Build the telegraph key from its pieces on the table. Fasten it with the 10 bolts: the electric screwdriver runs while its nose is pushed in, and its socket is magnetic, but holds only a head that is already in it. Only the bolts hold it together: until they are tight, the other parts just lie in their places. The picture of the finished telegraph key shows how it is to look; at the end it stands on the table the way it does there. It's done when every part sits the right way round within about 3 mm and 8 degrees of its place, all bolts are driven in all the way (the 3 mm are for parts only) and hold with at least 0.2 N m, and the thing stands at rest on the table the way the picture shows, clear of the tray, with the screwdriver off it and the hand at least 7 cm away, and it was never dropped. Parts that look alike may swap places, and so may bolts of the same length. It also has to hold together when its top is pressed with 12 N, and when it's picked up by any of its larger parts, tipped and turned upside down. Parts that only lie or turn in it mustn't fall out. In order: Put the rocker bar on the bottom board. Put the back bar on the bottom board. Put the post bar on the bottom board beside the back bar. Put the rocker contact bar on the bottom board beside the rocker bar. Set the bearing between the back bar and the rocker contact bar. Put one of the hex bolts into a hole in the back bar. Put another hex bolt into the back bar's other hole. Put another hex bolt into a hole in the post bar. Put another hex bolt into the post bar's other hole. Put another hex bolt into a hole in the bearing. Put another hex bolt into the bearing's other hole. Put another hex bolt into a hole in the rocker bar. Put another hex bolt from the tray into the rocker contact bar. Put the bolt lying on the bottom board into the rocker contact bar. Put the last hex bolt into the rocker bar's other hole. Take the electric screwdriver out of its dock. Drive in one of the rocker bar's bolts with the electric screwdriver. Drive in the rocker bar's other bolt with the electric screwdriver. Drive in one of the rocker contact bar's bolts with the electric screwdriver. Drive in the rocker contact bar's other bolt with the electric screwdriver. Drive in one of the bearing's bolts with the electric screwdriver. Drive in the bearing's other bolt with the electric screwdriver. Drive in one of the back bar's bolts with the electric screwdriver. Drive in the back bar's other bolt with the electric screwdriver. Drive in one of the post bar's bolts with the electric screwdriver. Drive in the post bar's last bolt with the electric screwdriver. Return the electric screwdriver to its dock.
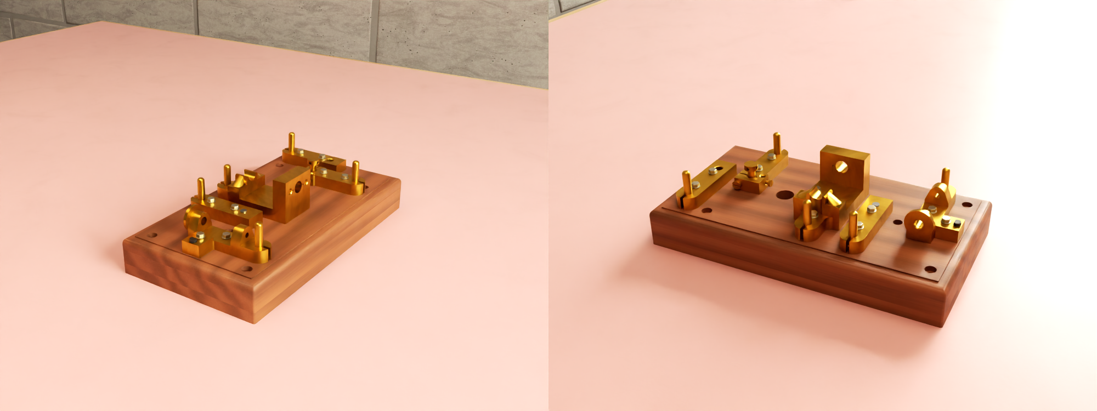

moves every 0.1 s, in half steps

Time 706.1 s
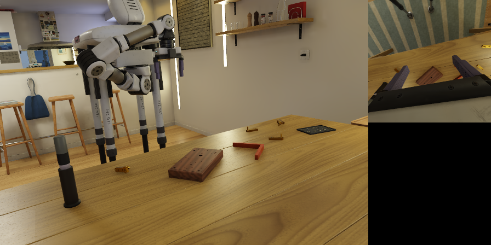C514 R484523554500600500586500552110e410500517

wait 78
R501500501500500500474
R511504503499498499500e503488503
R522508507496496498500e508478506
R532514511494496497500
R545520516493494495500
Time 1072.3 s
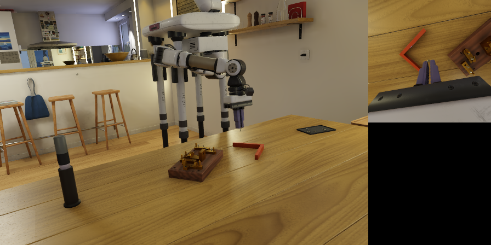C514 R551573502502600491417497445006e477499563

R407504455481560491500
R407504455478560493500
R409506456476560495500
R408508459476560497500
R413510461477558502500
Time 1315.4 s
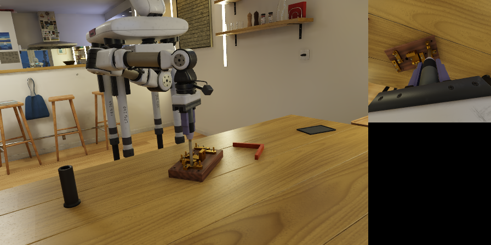C514 R501561458500600501452501412031e422499502

hold
hold
hold
hold
hold
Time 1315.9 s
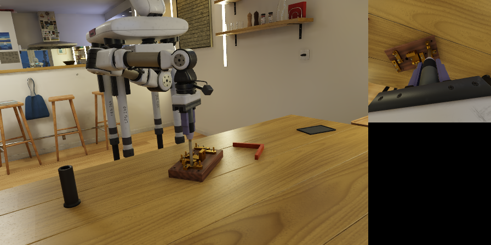C514 R501561458500600501452501412031e422499502

hold
hold
hold
hold
hold
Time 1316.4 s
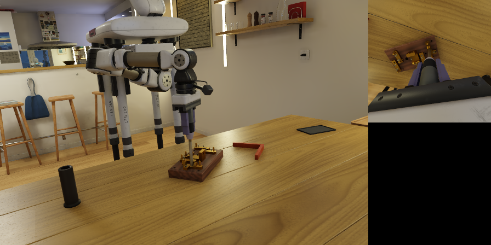C514 R501561458500600501452501412031e422499502

hold
hold
hold
hold
hold
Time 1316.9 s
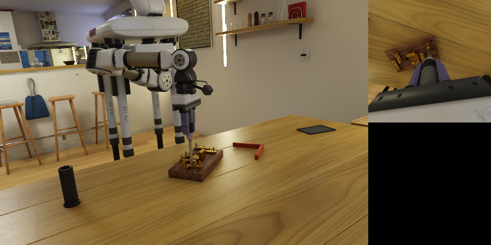C514 R501561458500600501452501412031e422499502

hold
hold
hold
hold
hold
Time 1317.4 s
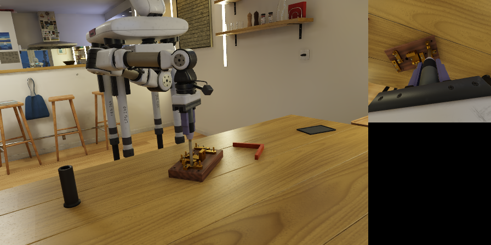C514 R501561458500600501452501412031e422499502

hold
hold
hold
hold
hold
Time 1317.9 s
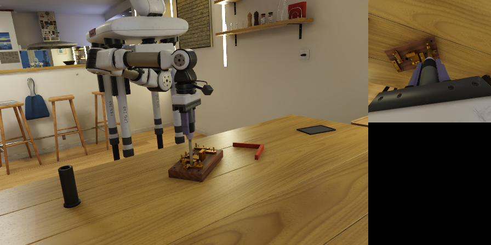C514 R501561458500600501452501412031e422499502

hold
hold
hold
hold
hold
hold
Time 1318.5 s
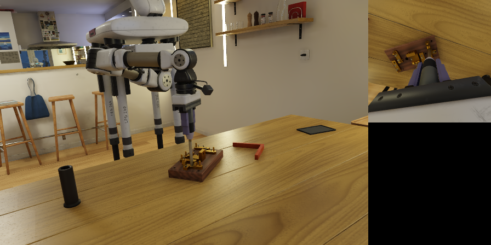C514 R501561458500600501452501412031e422499502

hold
hold
hold
hold
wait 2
R500502500
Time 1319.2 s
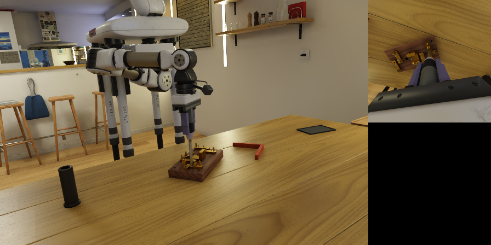C514 R501561458500600501452501412031e422499502

R499492501
R499478501
R498466504
R499466520
R498480540
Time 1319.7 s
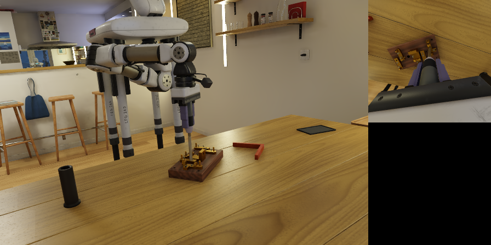C514 R501556460500600500452500412031e422496504

R500492547
R498498545e483510508
R499502531e484526501
R499508517e490528495
hold
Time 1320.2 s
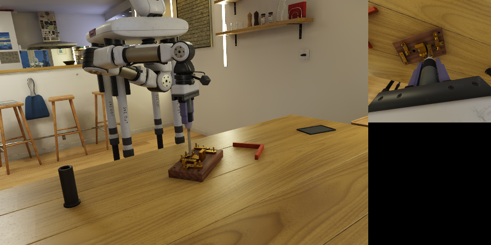C514 R500556470500600500452500412031e418499506

hold
hold
hold
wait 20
R499502501
R499504501
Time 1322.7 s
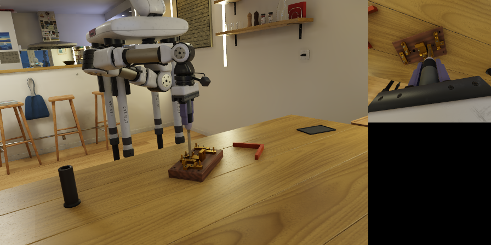C514 R500556470499600501452500412031e418499506

R500504500
R500504500
R500504500
R500506500
R500506500
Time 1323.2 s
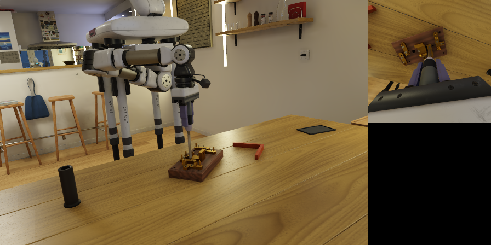C514 R500558470500600500452500412031e417500505

R500508500
R500510500
R500510500
R500510500
R501510501
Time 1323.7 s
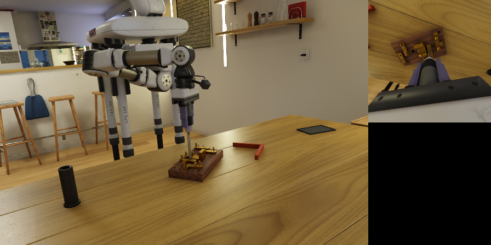C514 R500558470499600501452500412031e418500505

R501510499
hold
hold
hold
R500506497
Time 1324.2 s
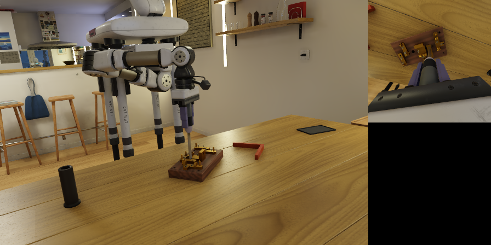C514 R500559469499600500452500412031e418501505

hold
R500508500
R500510500
hold
R499508499
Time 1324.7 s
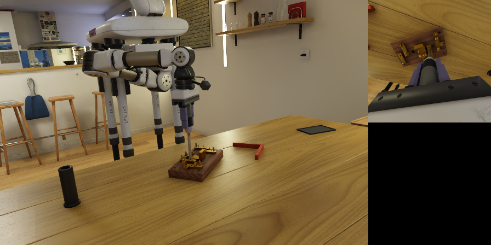C514 R500559469499600501452500412031e418501505

hold
hold
R500508500
R501510499
hold
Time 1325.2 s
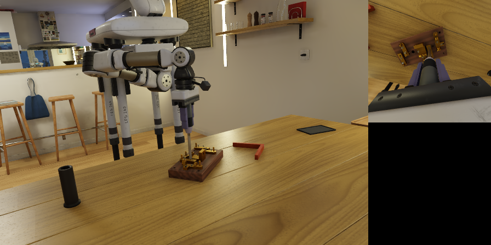C514 R500559469500600501452500412031e418501505

hold
hold
hold
R499508499
hold
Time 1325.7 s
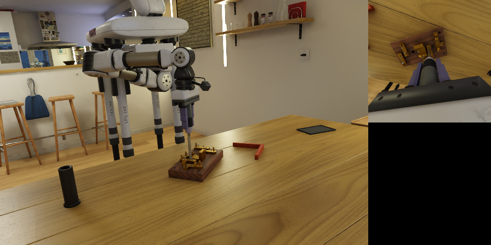C514 R500560469500600501452501412031e418501505

hold
hold
hold
hold
hold
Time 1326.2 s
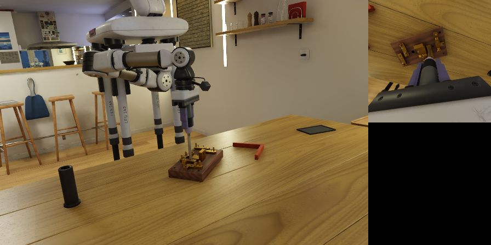C514 R500560469500600501452501412031e417501505

hold
R500508500
R500510500
hold
hold
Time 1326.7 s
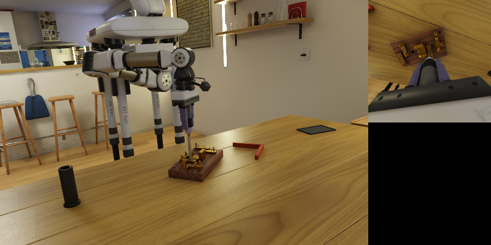C514 R500560469500600501452500412031e417501505

hold
hold
hold
hold
hold
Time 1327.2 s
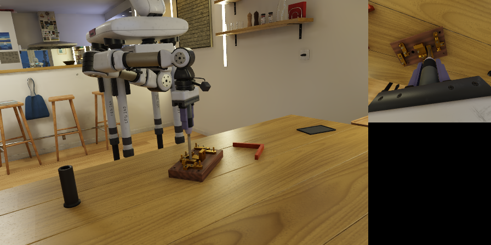C514 R500560469500600501452500412031e417501505

R500508500
hold
R500510500
hold
hold
